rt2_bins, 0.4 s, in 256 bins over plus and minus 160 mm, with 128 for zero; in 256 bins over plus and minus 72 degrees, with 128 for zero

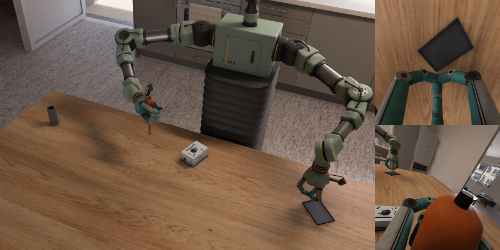R 516 -234 219, 62 79 3, 78 -61 -14, 0, tips 0 0 136, -16 -16 79, 1 -1 85. L 520 433 54, 0 0 -100, 86 52 0, 1, tips 0 9 131, 7 -4 131, -7 -4 131. Base. Camera 1637 313 1158, -74 -27 -61, -37 93 4

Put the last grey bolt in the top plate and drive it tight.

0 128 128 128 128 128 128 251 128 128 128 127 127 126 128 128 128 124 72 145 127 128 124 255 128 128 128 128 128 128 128 128 128 128 128 128
